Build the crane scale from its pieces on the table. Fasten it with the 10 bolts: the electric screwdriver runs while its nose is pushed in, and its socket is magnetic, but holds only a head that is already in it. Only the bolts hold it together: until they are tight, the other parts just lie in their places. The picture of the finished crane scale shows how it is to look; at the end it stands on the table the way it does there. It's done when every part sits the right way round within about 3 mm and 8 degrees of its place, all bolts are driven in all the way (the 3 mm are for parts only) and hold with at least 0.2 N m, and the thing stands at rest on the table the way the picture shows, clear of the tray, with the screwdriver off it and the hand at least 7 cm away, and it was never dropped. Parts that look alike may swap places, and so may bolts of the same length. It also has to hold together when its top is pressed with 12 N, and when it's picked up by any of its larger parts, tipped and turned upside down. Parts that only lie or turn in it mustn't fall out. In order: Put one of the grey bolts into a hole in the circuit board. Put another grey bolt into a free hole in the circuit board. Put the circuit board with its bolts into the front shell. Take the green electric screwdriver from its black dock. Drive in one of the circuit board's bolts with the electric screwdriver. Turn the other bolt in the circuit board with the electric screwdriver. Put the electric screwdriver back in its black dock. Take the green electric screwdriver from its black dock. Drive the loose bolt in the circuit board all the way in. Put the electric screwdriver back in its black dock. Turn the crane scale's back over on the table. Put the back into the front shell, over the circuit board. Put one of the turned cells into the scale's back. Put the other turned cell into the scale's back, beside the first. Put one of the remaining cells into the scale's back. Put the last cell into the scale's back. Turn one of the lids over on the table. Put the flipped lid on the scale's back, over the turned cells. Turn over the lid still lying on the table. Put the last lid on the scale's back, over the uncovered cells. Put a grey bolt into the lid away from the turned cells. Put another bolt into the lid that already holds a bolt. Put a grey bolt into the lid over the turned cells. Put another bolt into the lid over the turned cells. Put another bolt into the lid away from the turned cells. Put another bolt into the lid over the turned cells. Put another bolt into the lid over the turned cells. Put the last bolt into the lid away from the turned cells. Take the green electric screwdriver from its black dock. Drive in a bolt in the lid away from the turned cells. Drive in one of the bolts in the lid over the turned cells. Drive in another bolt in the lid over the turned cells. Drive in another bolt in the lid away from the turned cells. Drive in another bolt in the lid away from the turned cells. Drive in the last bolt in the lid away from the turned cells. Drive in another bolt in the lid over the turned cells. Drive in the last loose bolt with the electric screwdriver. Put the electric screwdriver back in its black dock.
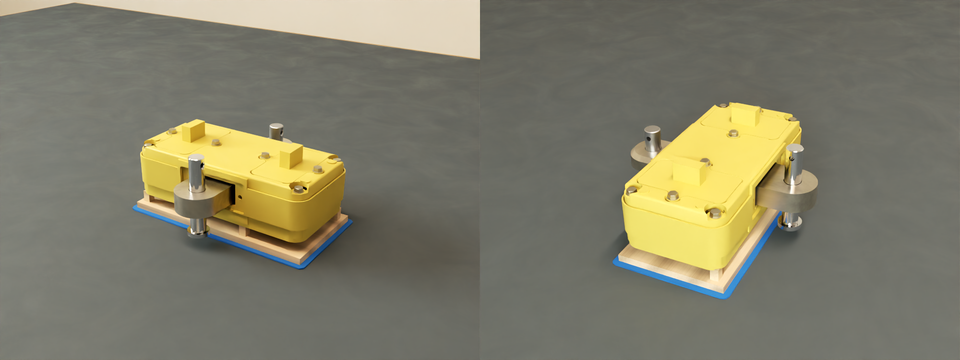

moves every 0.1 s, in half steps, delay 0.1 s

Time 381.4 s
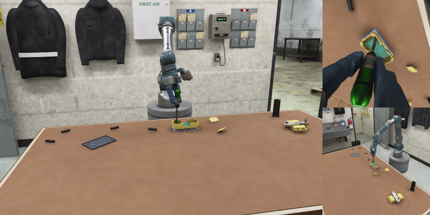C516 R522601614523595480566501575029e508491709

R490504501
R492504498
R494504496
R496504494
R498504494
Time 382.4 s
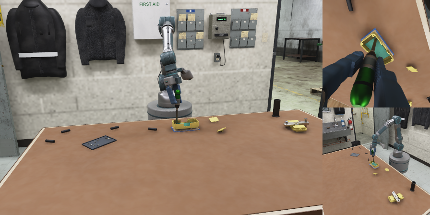C516 R522601613521596483566499575029e508491706

R506502508
R502502506
R496502502
R494502500
hold
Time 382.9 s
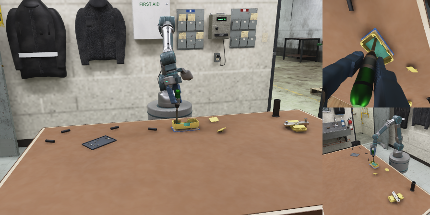C516 R522600613522596481566500575029e508491708

hold
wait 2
R498504502
R498506502
hold
R500506502
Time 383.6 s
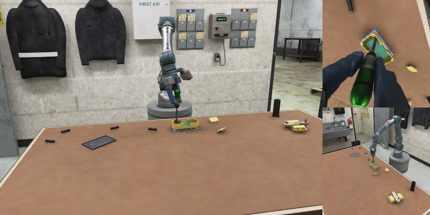C516 R522601613523595481566499575029e508491708

R500508502
hold
hold
R498508502
hold
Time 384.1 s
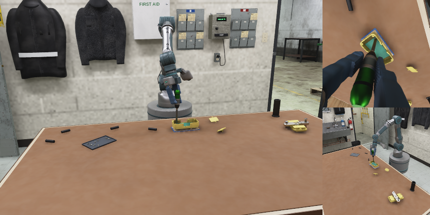C516 R522601613523596481566499575029e508491708

hold
hold
R500510502
hold
R500508502
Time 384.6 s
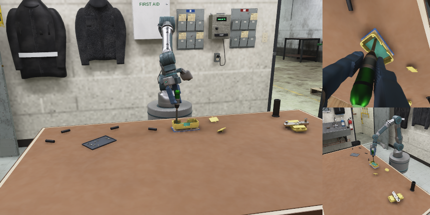C516 R522601613523595481566499575029e508491707

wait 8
R498508500
R498506498
R498504498
R496504496
R498504494
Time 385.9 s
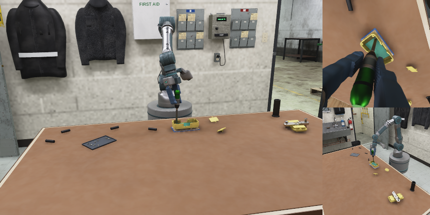C516 R522601613523596482566498575029e508491707

R500504494
R506502498
R508502500
R508502504
R506504506
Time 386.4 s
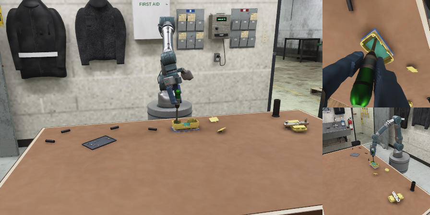C516 R522601613521596482566499575029e508491706

R503502510
R499502512
R495504510
R494504508
R492504506
